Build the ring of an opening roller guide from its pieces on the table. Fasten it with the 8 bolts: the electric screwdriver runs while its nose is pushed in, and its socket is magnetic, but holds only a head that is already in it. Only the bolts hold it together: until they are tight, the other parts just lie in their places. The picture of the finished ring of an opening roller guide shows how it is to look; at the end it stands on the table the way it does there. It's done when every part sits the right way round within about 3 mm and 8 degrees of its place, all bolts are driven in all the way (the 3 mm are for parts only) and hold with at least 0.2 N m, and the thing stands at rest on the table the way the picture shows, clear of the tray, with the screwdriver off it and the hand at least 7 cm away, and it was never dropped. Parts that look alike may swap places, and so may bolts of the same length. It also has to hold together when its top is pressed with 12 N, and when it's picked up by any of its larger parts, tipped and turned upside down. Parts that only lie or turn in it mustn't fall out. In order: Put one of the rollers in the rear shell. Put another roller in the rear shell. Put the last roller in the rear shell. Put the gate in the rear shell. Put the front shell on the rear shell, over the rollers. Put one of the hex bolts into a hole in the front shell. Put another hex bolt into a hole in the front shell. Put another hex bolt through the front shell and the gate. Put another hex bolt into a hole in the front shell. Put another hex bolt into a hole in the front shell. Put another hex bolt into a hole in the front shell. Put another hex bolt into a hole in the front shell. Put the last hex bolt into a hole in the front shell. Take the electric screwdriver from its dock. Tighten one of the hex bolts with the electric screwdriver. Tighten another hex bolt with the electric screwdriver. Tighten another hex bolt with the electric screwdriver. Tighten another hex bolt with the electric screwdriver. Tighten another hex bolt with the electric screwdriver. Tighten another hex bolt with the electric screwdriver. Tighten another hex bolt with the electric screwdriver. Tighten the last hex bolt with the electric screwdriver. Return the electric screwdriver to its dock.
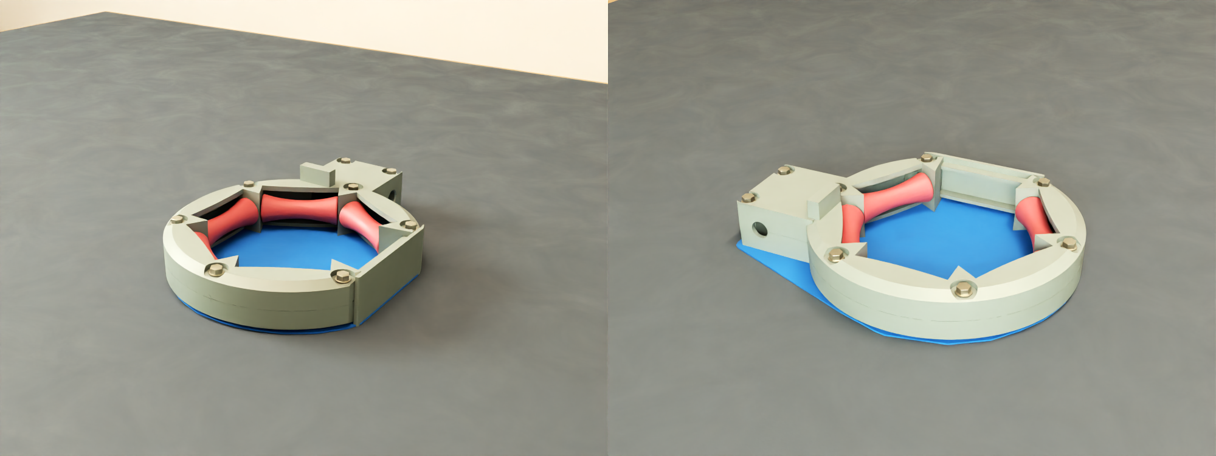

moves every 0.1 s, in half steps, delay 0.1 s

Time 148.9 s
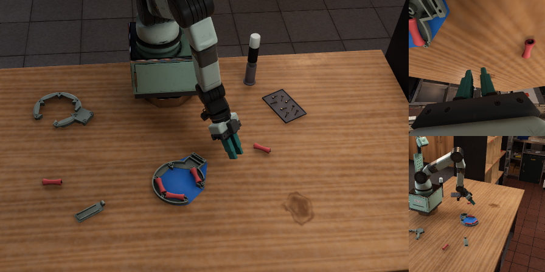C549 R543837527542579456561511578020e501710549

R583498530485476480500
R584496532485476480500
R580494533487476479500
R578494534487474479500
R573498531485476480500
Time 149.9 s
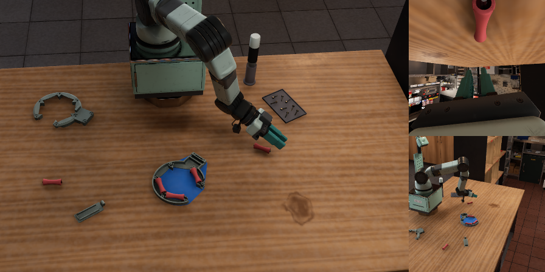C549 R581839541580549465531516594020e514733542

R502514499
R500506500
hold
hold
hold
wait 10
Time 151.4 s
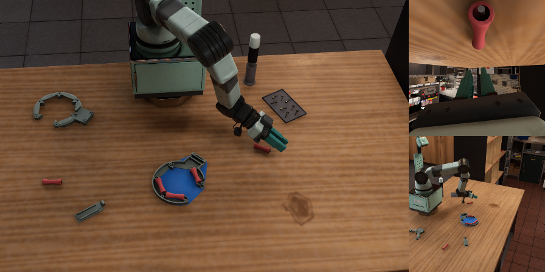C549 R582842541580549465531516594020e515737542

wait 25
R502502499
R504506499
R504514499498502501500
R506522498
R510524497500504500500
R511520496
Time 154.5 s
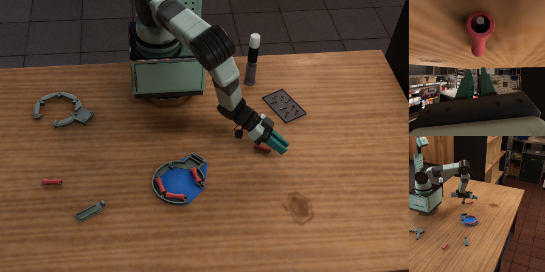C549 R583845541579549464532517593020e516740542

R508518499
R504512499
R502506499
hold
hold
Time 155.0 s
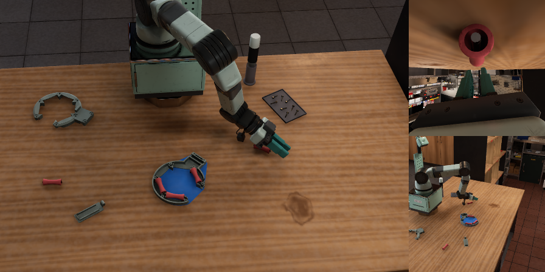C549 R585849540579549463533516593020e518744542

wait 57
R500500500500500500504
hold
hold
R498492501
R497484503
R491476505504502505500
R487474506507502510500
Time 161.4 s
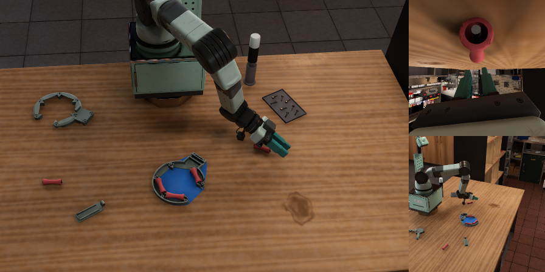C549 R584847541579549463533516593024e518742542

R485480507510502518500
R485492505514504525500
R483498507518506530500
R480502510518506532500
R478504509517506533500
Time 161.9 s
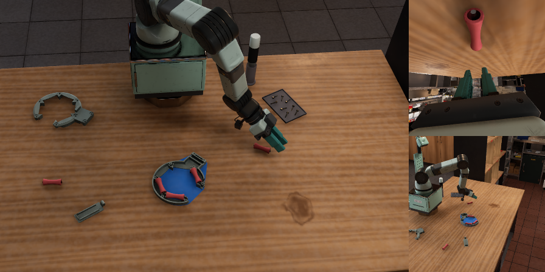C549 R580843542567566467534512593024e518727547

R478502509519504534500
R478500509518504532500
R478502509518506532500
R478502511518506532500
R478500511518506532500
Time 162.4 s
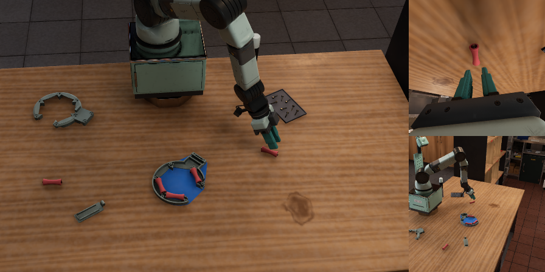C549 R574844545542588478536507593024e523715559

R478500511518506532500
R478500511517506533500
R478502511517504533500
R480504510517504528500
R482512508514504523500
